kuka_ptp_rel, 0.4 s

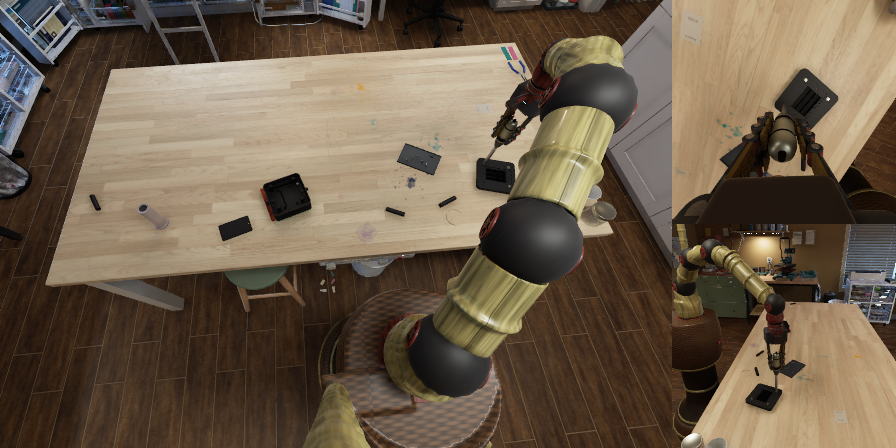R joints 34 42 25 52 0 60 32, 661 -428 181, 0 -1 -100, -91 -41 0, 32. Torso joints 247. Base. Camera 40 180 956, 41 -4 -91, -9 -100 0

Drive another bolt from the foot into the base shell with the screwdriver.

PTP_REL {A1 -0.07, A2 -0.04, A3 0.12, A4 0.20, A5 -0.04, A6 -0.40, A7 -12.75}
GRIP(0.0)
